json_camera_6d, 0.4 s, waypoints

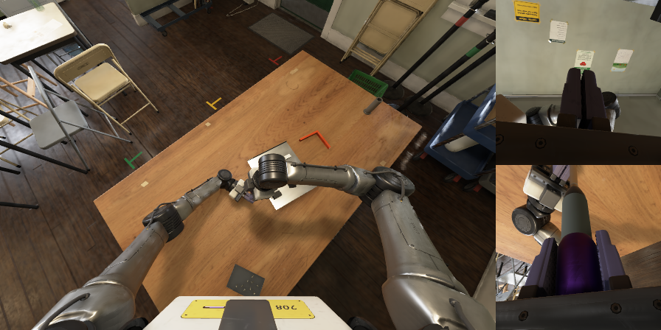R 20 89 581, -25 42 87, 22 90 -37, 36. L 21 166 782, 81 56 -15, 58 -76 30, 2. Base. Head 0 69. Camera 884, 0 -36 -93
{"right": {"position": [0.020, 0.089, 0.581], "rotation": [0.944, -0.096, 0.316, 0.216, 0.904, -0.369], "gripper": 0.036}, "left": {"position": [0.021, 0.166, 0.782], "rotation": [-0.057, 0.324, 0.944, 0.580, -0.759, 0.296], "gripper": 0.002}, "base": [0.000, 0.000, 0.000], "head": [0.002, 1.200]}

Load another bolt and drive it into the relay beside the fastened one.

{"right": {"position": [0.020, 0.091, 0.584], "rotation": [0.944, -0.096, 0.316, 0.215, 0.905, -0.368], "gripper": 0.000}, "left": {"position": [0.021, 0.166, 0.782], "rotation": [-0.057, 0.324, 0.944, 0.580, -0.759, 0.295], "gripper": 0.000}, "base": [0.000, 0.000, 0.000], "head": [0.003, 1.200]}
